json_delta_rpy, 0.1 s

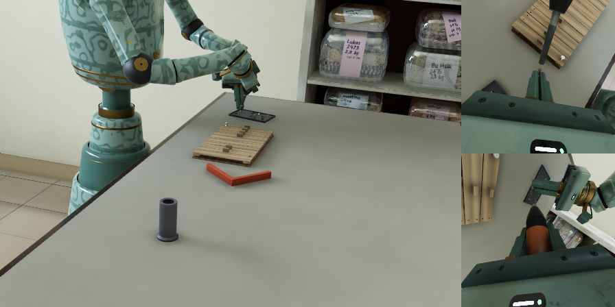R 471 30 175, 7 83 -55, -61 47 64, 37. L 415 121 72, 28 -56 -78, -89 -45 1, 2. Base. Camera 902 -1881 643, -23 91 -34, 96 27 6

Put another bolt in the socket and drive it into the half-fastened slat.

{"right": {"grip": 0.00}, "left": {"position": {"x": 1.5, "y": -2.1, "z": 3.0}, "rotation": {"roll": 0.7, "pitch": -0.2, "yaw": -0.1}, "grip": 0.05}}
